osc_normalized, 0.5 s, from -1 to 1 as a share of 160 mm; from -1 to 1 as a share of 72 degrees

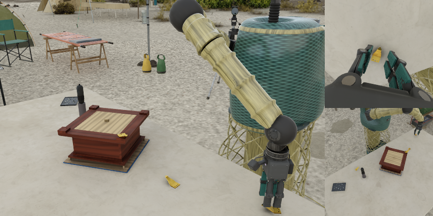R 572 278 52, 0 -1 -100, -79 -62 1, 42. Base. Camera 1361 552 661, -68 -63 -37, -67 74 -1

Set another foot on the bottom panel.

[-0.008, 0.029, -0.061, 0.004, 0.003, -0.015, 0.24, 0.000, 0.000, 0.000]
